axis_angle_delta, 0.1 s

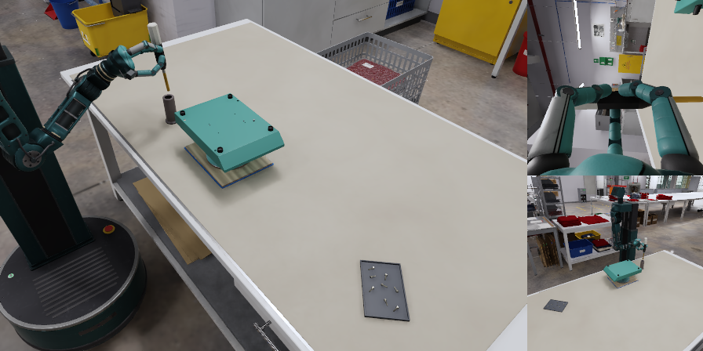R 72 493 257, 11 99 5, -45 9 -89, 24, tips 0 -15 148, 13 8 147, -26 15 152. Base. Camera 1209 30 813, -59 45 -67, 60 80 1

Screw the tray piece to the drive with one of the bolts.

position: 0.4 -0.4 0.1; rotation: -0.01 0.00 -1.00 1.0; gripper: 0.8; thumb: -0.2 0.9 -0.5; index: -2.3 0.1 -1.0; middle: 4.3 -2.4 -3.6
base: 0.0 0.0 0.0
